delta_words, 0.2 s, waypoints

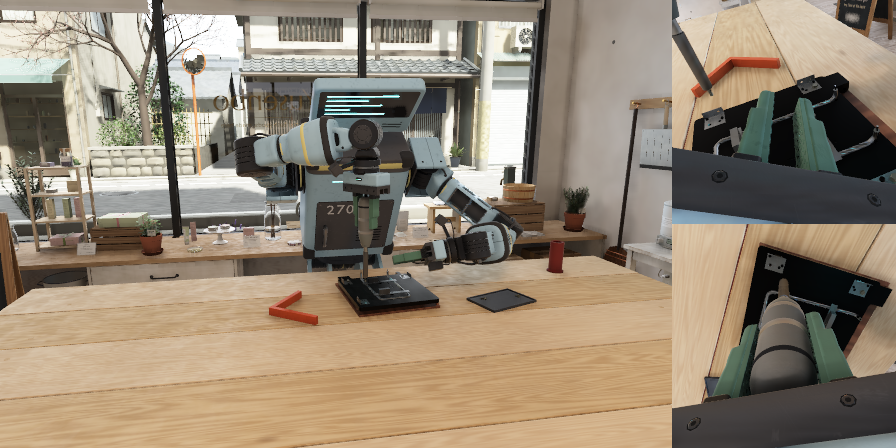R 69 220 1048, 0 100 1, -69 0 73, 37. L 159 342 1138, -98 18 3, 10 41 91, 18. Base. Camera 1201, 0 21 98, 100 1 0

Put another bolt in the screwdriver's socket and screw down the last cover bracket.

R down 13 near 21 tipaway 0 close 10 L right 21 down 1 near 2 tipnear 16 cw 4 tipright 6 close 5 B500500500
